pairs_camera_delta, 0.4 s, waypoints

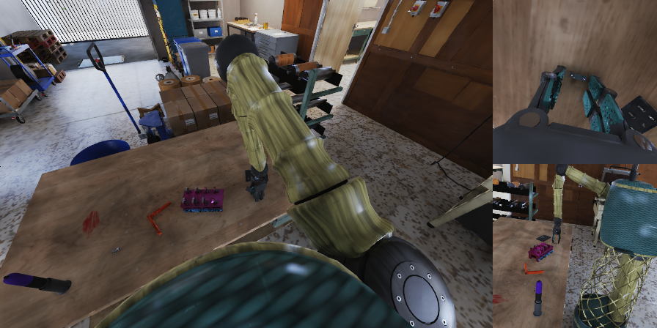R 63 182 969, -1 69 73, -44 -65 61, 44. Base. Head -27 47. Camera 1616, 0 -68 -73

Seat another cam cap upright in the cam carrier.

position x=+1 y=+1 z=+2 rotation rx=+0.3 ry=+0.3 rz=-0.3 grip=-11 | base forward=+0 left=+0 turn_left=+0.0
